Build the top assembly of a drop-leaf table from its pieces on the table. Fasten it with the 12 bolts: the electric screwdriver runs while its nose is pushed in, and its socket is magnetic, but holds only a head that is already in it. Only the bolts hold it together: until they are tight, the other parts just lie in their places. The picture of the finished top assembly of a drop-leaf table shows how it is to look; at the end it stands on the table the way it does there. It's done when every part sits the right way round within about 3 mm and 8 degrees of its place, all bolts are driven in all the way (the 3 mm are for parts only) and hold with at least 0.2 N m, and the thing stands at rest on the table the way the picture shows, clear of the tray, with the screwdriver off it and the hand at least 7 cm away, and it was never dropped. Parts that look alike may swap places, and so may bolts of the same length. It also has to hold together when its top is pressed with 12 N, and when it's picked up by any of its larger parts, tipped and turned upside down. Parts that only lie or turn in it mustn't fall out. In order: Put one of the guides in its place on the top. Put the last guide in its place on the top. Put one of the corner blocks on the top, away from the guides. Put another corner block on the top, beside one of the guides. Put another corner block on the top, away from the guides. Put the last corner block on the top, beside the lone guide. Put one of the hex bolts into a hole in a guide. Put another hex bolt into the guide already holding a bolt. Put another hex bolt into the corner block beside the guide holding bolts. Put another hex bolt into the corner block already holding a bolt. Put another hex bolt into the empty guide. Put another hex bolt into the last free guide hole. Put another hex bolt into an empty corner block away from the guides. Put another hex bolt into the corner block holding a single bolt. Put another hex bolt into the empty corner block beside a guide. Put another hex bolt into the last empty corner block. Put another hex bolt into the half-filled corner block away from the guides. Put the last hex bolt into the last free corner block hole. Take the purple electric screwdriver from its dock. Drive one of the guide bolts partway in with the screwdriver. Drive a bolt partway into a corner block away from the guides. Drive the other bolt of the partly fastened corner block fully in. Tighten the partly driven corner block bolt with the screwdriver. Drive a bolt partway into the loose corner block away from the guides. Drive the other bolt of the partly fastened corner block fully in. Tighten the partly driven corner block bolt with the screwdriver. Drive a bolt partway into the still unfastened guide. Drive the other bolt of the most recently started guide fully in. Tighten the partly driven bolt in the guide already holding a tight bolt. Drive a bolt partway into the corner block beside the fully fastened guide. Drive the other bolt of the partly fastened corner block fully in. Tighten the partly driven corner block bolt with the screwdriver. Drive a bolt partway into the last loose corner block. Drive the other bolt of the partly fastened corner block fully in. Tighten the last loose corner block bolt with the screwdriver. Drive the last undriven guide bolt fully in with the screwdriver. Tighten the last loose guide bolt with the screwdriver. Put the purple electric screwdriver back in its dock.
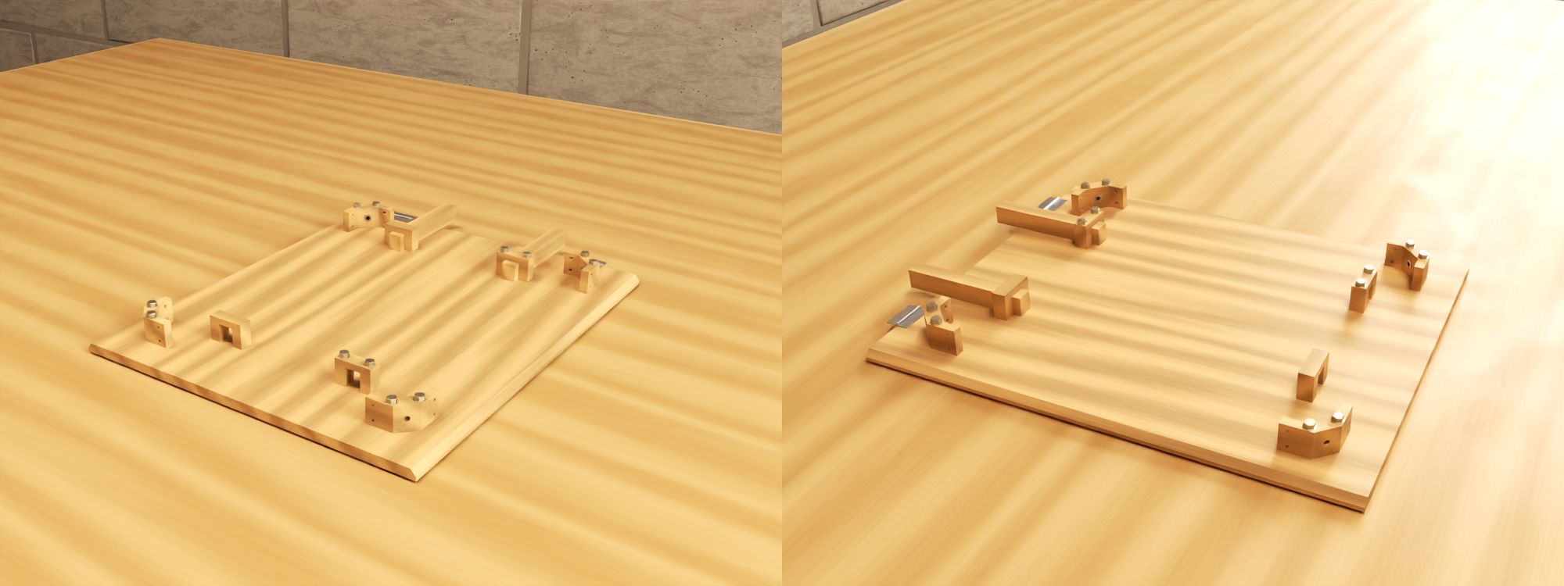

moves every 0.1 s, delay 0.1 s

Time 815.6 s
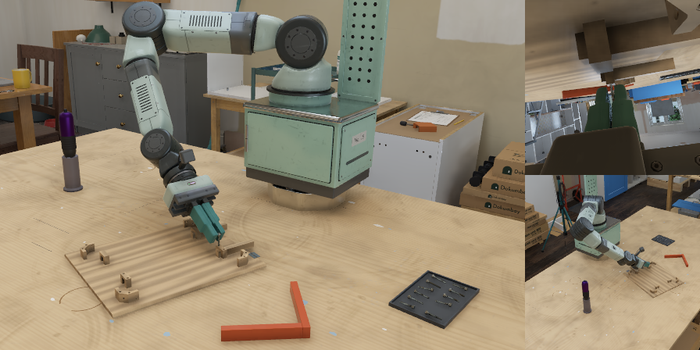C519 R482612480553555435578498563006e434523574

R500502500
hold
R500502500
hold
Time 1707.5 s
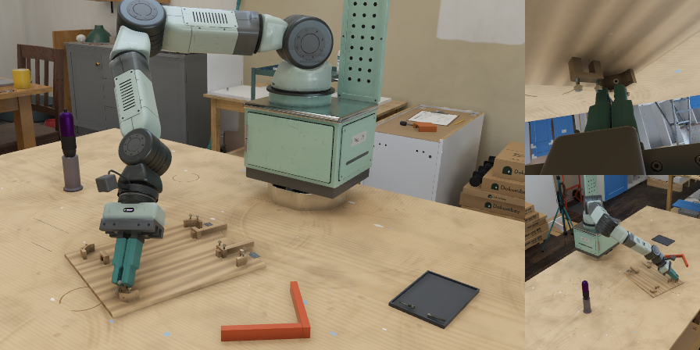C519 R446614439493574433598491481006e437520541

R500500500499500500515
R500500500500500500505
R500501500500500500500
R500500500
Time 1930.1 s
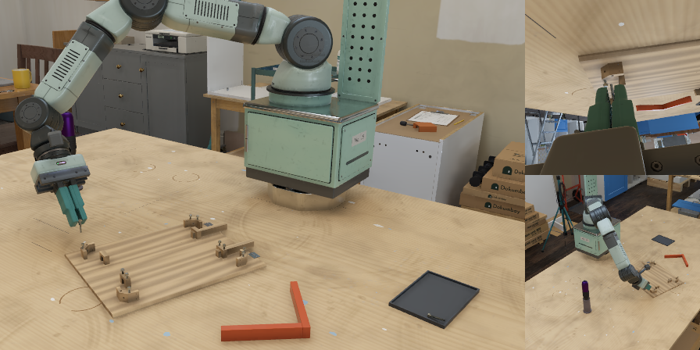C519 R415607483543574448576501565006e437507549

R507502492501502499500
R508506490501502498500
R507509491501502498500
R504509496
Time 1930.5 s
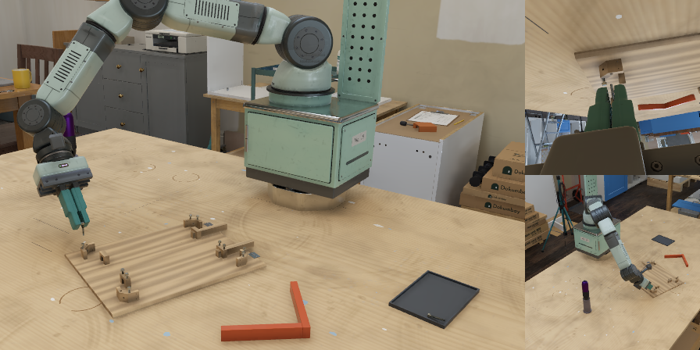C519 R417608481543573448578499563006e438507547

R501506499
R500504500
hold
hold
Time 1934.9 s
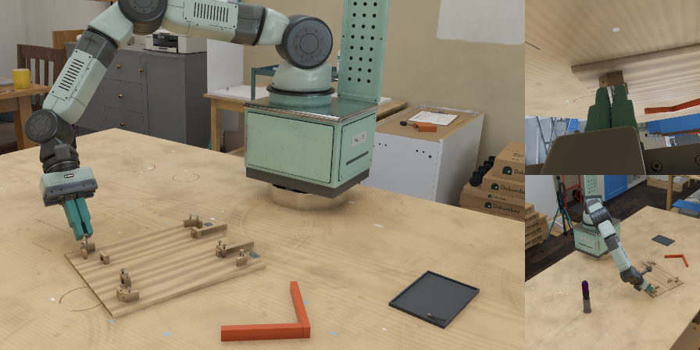C519 R419612480540573445581500559006e437509548

hold
R500502500
R500502500
hold
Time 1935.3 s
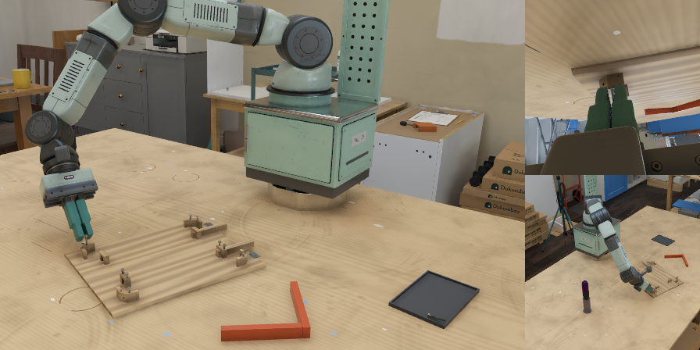C519 R419613480540573445581500559006e437510548

hold
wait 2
Re503496491
hold
hold
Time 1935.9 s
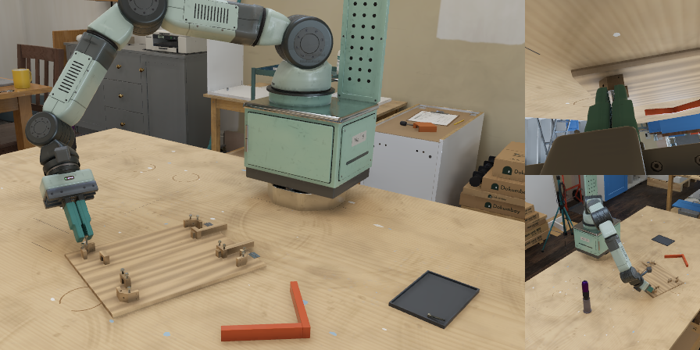C519 R419613480540573445581500559006e437510547

hold
hold
hold
hold
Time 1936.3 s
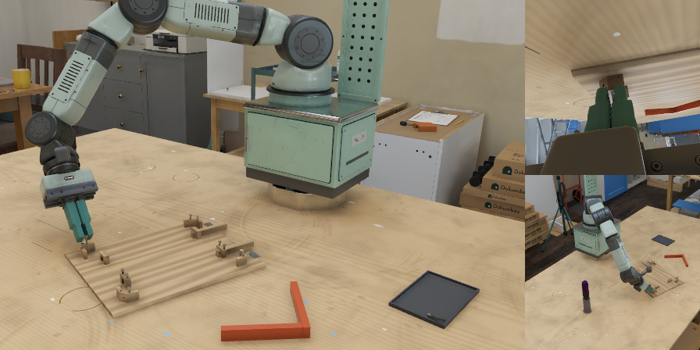C519 R419613480540573445581500559006e438509546

hold
hold
hold
R500500500500499500500
R500501500
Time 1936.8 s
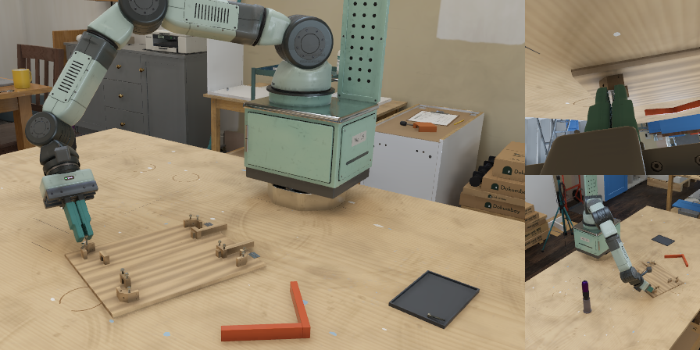C519 R419613480540573445581500559006e438509546

R500502500501498499500
R500503500
R500503499501498499500
R500503500
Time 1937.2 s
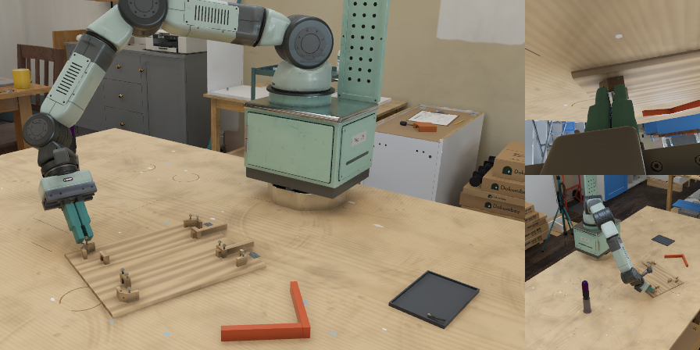C519 R419614480542573447579499561006e438511544

R499502499
hold
R500501500500499500515
R500501500500499500504
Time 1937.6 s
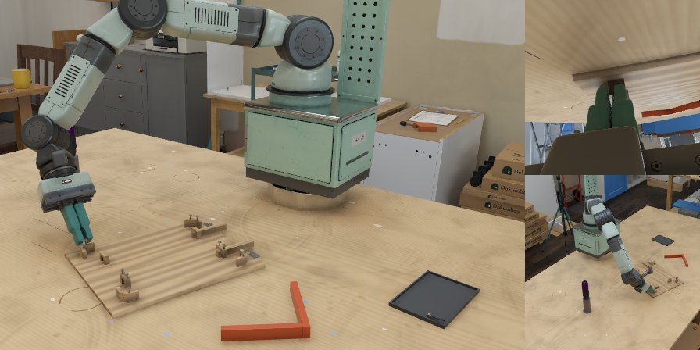C519 R418615479543573447579498562006e438512544

R500500500500500500500
hold
hold
hold
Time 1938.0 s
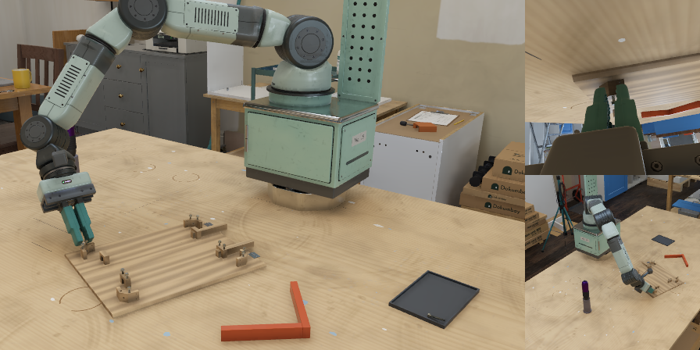C519 R418615479543573448578498562010e438512544

hold
hold
hold
hold
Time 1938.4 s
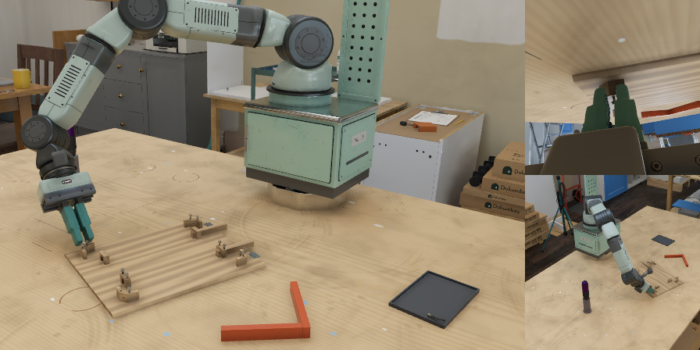C519 R418615479543573447578498562010e438512544

hold
hold
hold
hold
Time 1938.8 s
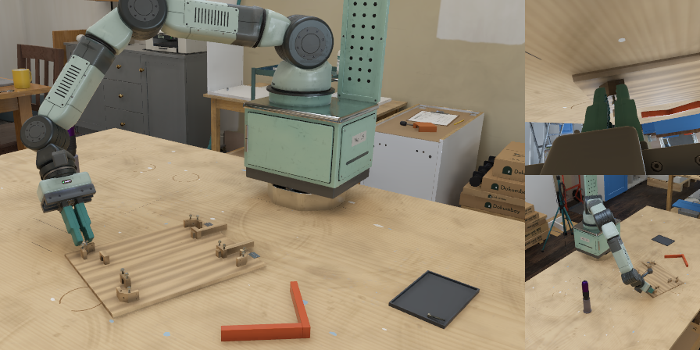C519 R418615479543573447578498562010e438512544

hold
hold
hold
hold
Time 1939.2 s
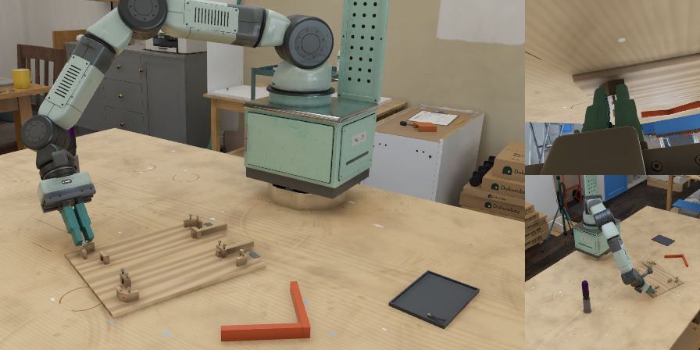C519 R418615479543573447578498562010e438512544

hold
hold
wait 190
R500499500
R500494500
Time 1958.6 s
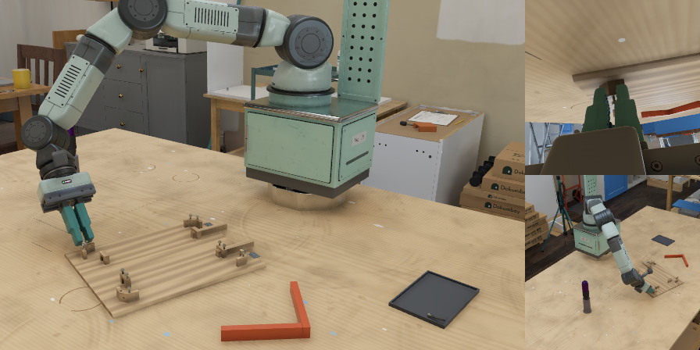C519 R418615479543573447578498562010e438512544

R502488499500499500500
R514481495501496501500
R528478491503492502500
R534482489504487504500
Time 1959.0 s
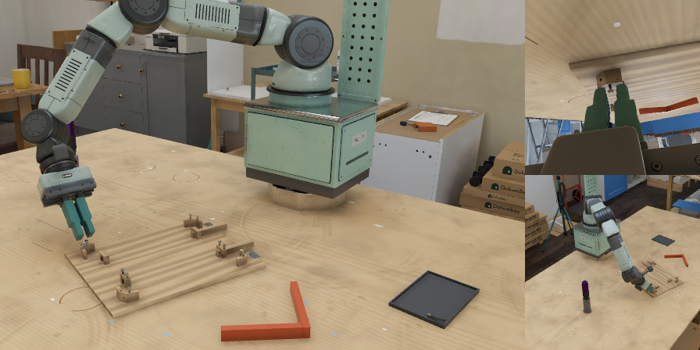C519 R420611479544574449577498564010e439508543

R532489490504484505500
R530493490504481505500
R530495488505479506500
R533495487505477508500
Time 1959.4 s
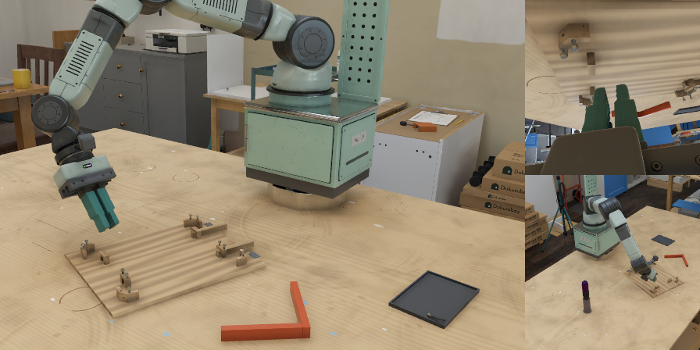C519 R433605474548579463562499578010e444498535

R536495486505475509500
R539495485504473510500
R543496483503471510500
R546497482502470511500
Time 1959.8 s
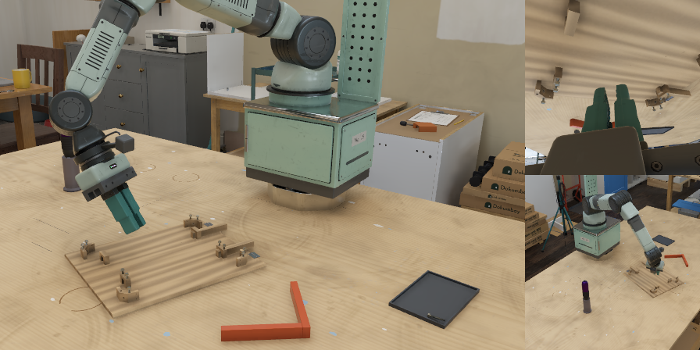C519 R448603469547587485532499595010e454492521

R545498482501471512500
R546499482500470512500
R547499481499469512500
R547498481497470512500e541487476
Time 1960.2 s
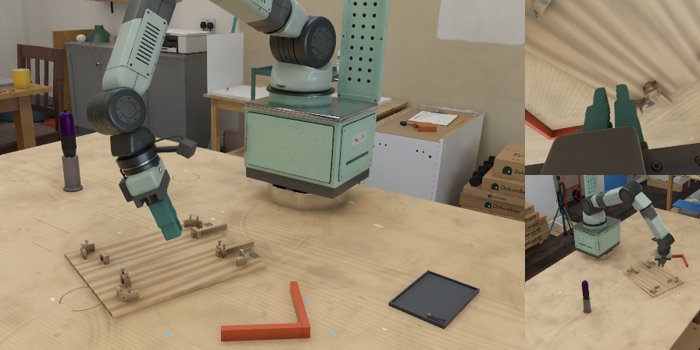C519 R466602461534594504490499599010e469485507

R547498481496470511500
R548498481494470511500
R550499481493470510500
R549498482492471509500
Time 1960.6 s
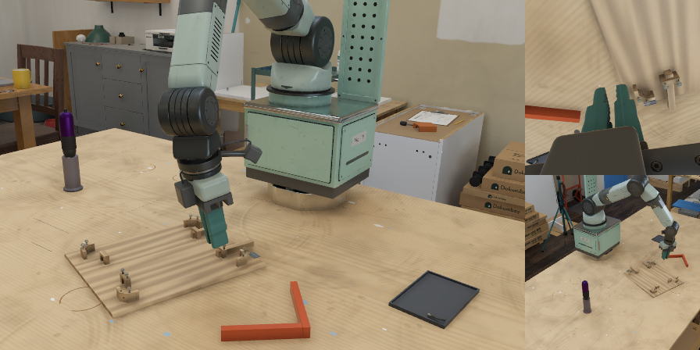C519 R486602453515598510449499586010e486480497

R550498483492470508500
R551498482491469508500
R550499483490470507500
R550499483489470505500
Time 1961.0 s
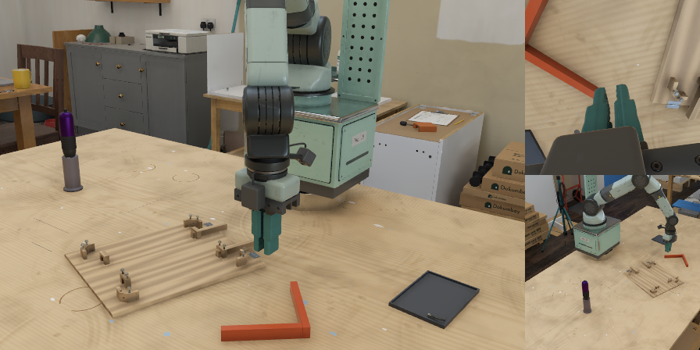C519 R506601445500600501418499557010e504476492

R550499483488470504500
R549500485488471503500
R551501486488470501500
R550501486488470500500
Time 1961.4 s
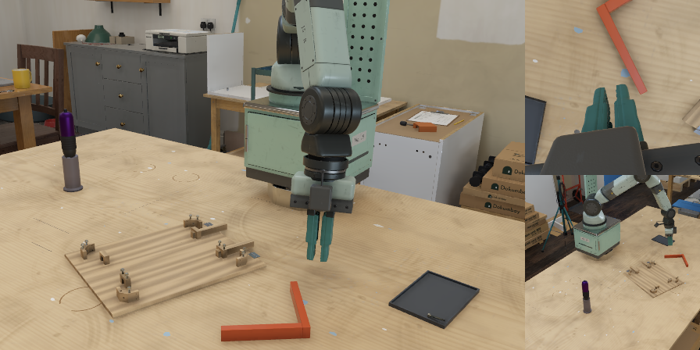C519 R527601438496599484402499518010e520474491

R549502486488470499500
R549504487489471498500
R545506488489472497500
R542507489490474496500
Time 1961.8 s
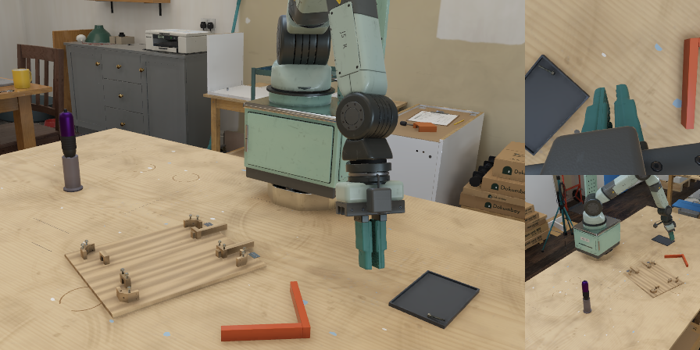C519 R547602433507595469403499475010e531475490

R537508490492477495500
R533510491493479495500
R529511492493481495500
R524514494494482495500
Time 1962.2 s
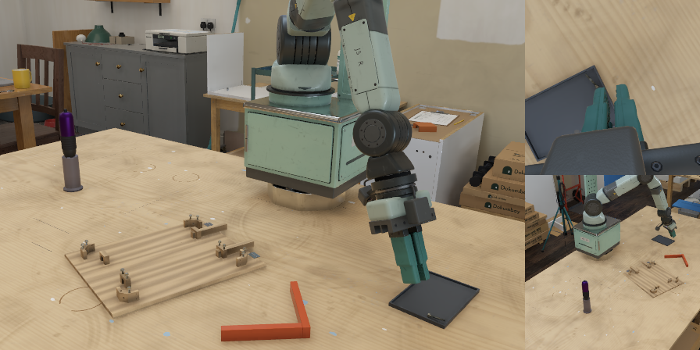C519 R563605428525590463417500444010e531481486

R518516496495485495500e487523488
R509514498497490497500
R505509500499495498500
R500505499500498499500
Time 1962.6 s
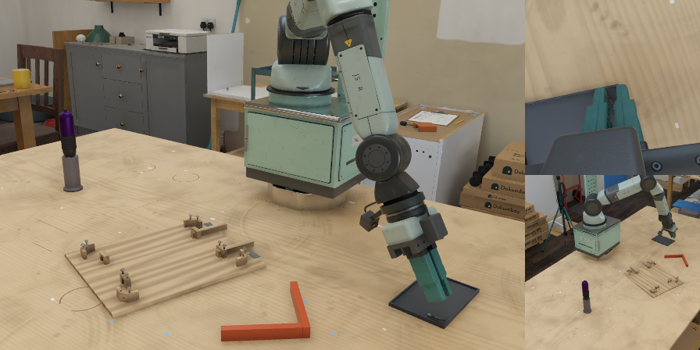C519 R571611427538585464431500428010e527490482

hold
hold
hold
hold
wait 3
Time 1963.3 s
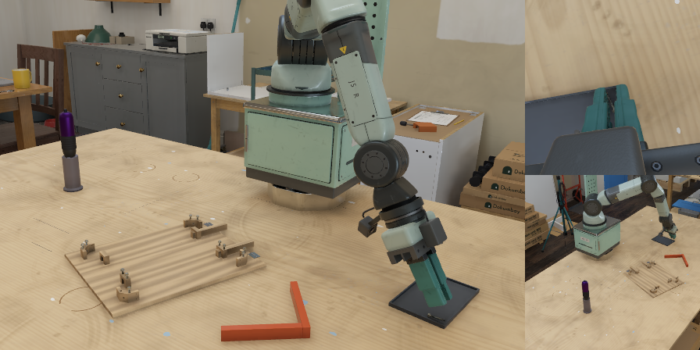C519 R571612426539585464432500426010e525492481

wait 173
R500500501499500500500
R500501502497499498500
R500501503495498495500e513499501
R499503504493497491500
R499504505490497488500
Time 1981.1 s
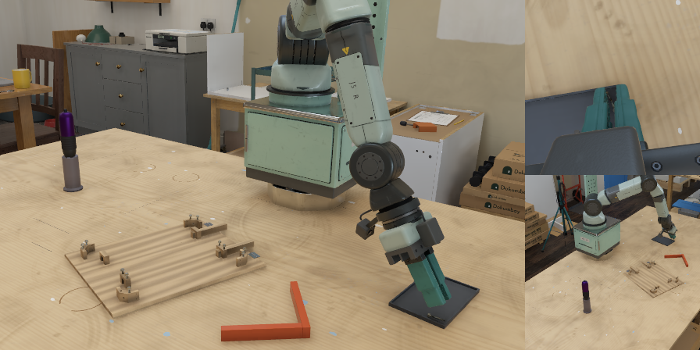C519 R571613427542582462433499425010e528491481

R498507503489497488500
R498508502490497489500
R498508500494498492500
R500507500
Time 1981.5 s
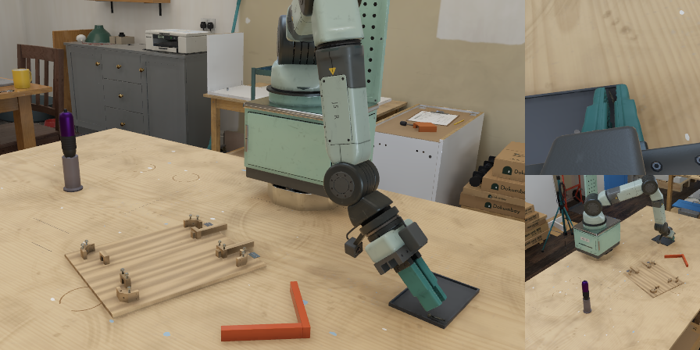C519 R570615428556569454437499423010e527497479

R501504500
R501503500
hold
hold
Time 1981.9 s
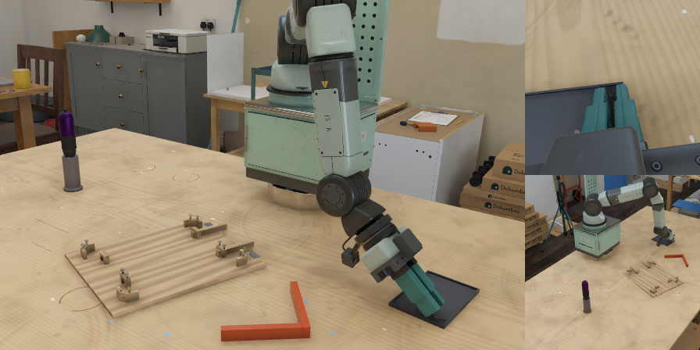C519 R570617429559566453437500422010e525501478

hold
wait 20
R500501500
hold
R500502500
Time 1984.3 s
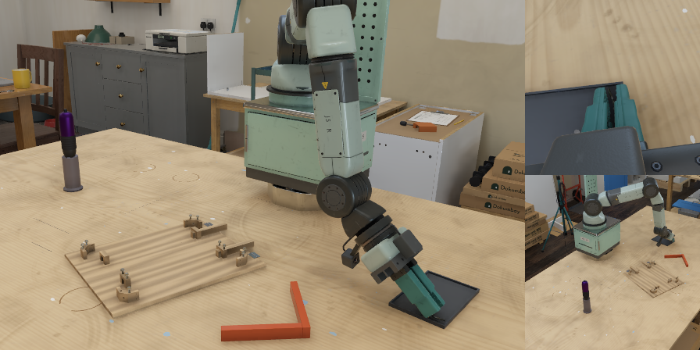C519 R571617428559566453437500422010e525501478

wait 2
R499502501
R500502501
R500501502
R501501503
R502501503
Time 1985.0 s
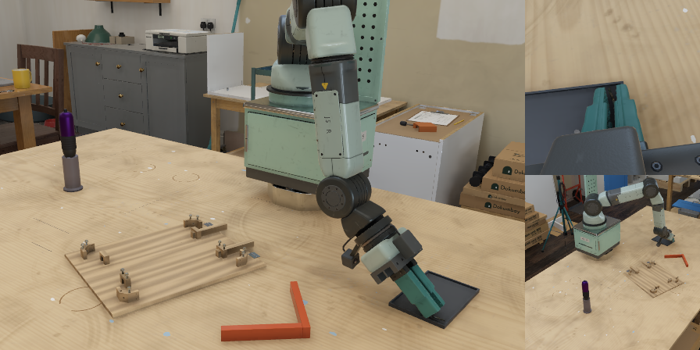C519 R571617429559565452437500422010e525501478

R502501503
R502501503
R501501503
R502501504
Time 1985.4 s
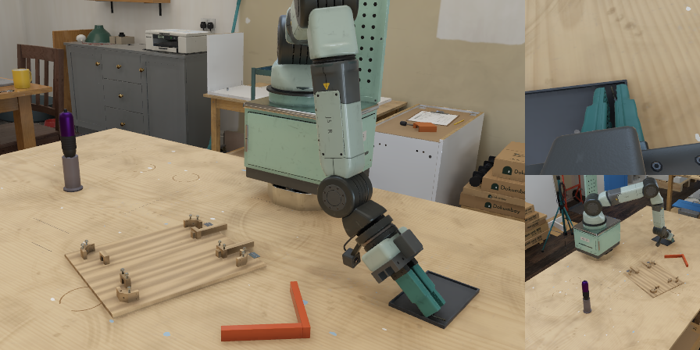C519 R571618430559565452437500422011e526501478

hold
hold
hold
hold
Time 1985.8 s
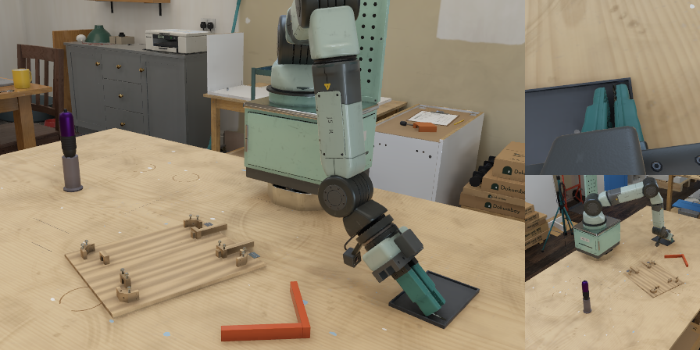C519 R572618431559566453437500422010e526501478

R500500500
R500501500
hold
R500501500
R500501500
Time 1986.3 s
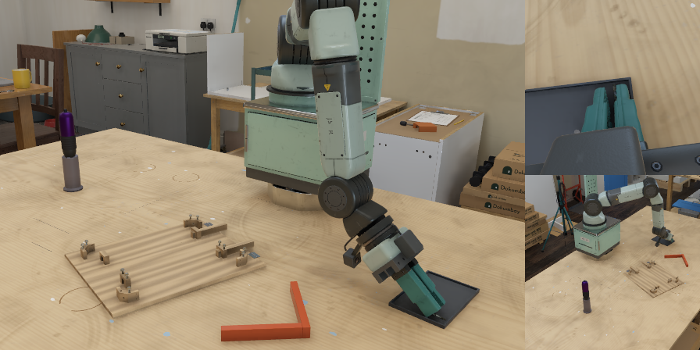C519 R572618431559566453437500422010e526501478

hold
R500501500
R500502500
hold
R500501500
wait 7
Re453511499
hold
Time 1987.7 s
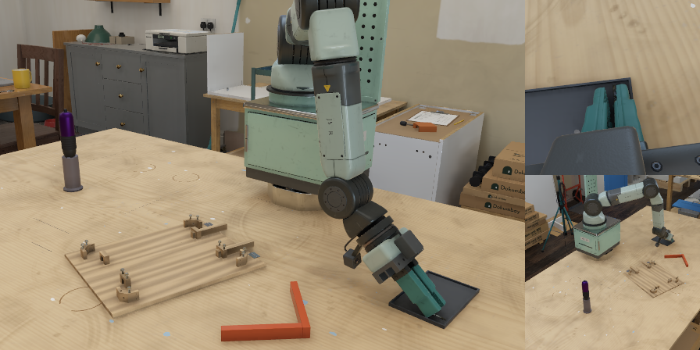C519 R572618430559565453437500422010e526501478

hold
R501501502
hold
hold
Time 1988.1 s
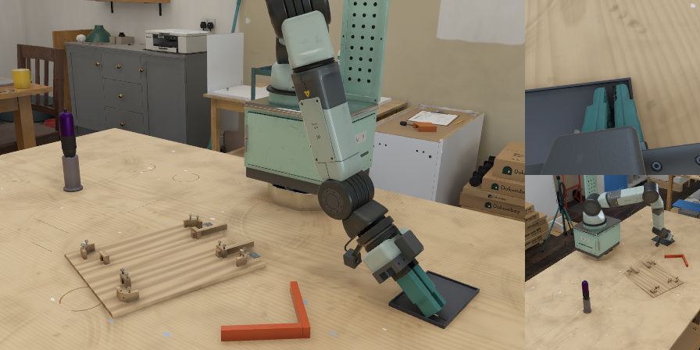C519 R572618431559566453437500422010e514504478

R500501500
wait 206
R500500500
R500499500
R501499499
hold
